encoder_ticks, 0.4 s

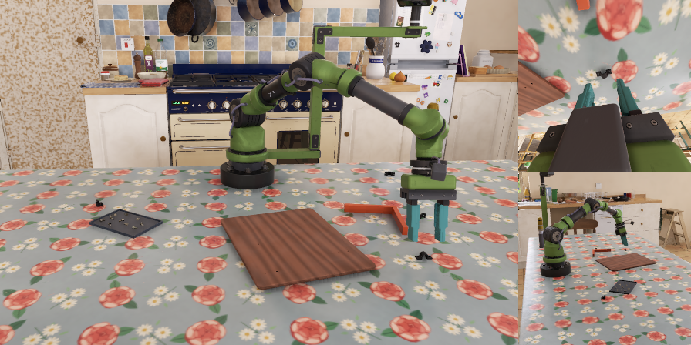R joints -26 59 22 56 -53 69 -143, 518 330 53, 26 -3 -97, 9 100 0, 44. Camera 1259 -83 433, -95 9 -31, 9 100 1
1755,2716,2297,2690,1448,2838,423,44

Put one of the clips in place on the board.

1757,2726,2298,2686,1447,2831,415,44
